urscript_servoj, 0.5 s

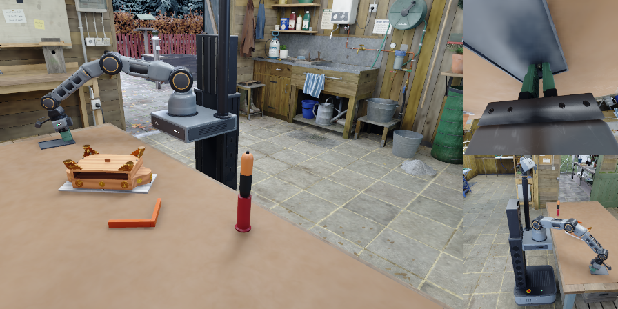R joints 35 71 56 -2 65 -10, 513 -326 19, -19 8 -98, -40 -92 0, 10. Torso joints 500. Base. Camera 928 1249 549, -65 -66 -39, -72 69 3
servoj([0.6123, 1.2321, 0.9793, -0.0410, 1.1337, -0.1770])
rq_move(227)
set_torso([0.500])
set_base([0.000, 0.000, 0.0000])

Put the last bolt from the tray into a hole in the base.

servoj([0.6124, 1.2299, 0.9825, -0.0408, 1.1322, -0.1770])
rq_move(218)
set_base([0.000, 0.000, -0.0003])
